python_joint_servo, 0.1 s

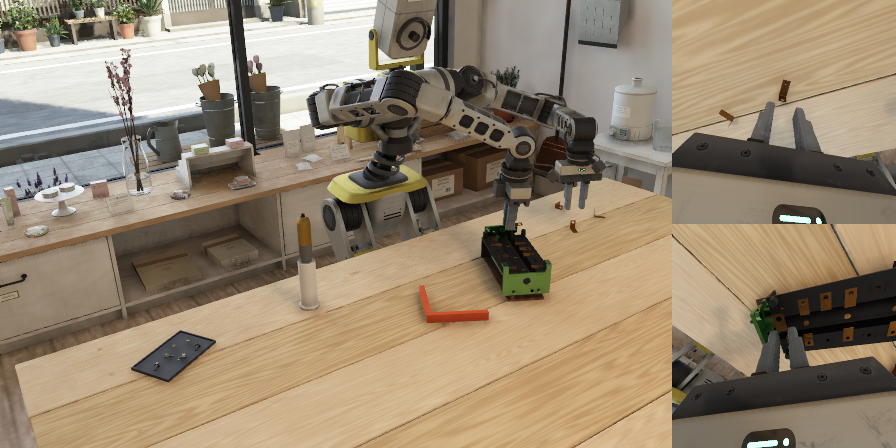R joints 108 -6 -126 72 -50 65 -3, 439 56 113, -12 2 -99, 89 -44 -12, 13. L joints 29 66 -32 112 -110 97 6, 377 346 73, 0 0 -100, -46 -89 0, 27. Torso joints 368. Base. Camera 1536 -977 760, -82 42 -40, 48 88 -5
right.servo_j([1.892, -0.109, -2.205, 1.249, -0.865, 1.131, -0.060])
right.gripper.move(0.013)
left.servo_j([0.498, 1.146, -0.556, 1.959, -1.917, 1.695, 0.109])
left.gripper.move(0.027)
torso.move(0.368)
base.move(0.000, 0.000, 0.000)

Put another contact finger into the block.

right.servo_j([1.892, -0.106, -2.204, 1.253, -0.866, 1.128, -0.063])
right.gripper.move(0.000)
left.servo_j([0.484, 1.147, -0.562, 1.962, -1.930, 1.676, 0.114])
